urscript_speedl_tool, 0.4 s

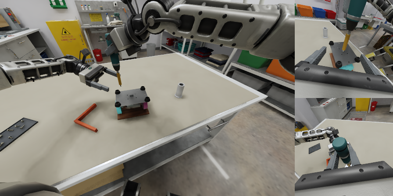R -127 111 386, -73 50 47, 54 0 84, 31. L -163 248 393, 93 31 -21, -22 0 -98, 106. Base. Head 13 42. Camera 416, 0 67 75, 100 0 0

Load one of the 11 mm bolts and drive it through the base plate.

speedl(in_tool([-0.078, 0.016, -0.021, 0.00, 0.00, 0.00]), a=5) # right
rq_move(207) # right
speedl(in_tool([0.013, 0.002, 0.032, 0.00, -0.08, 0.00]), a=5) # left
rq_move(0) # left
set_base([0.000, 0.000, 0.000])
set_head([0.00, 0.00])
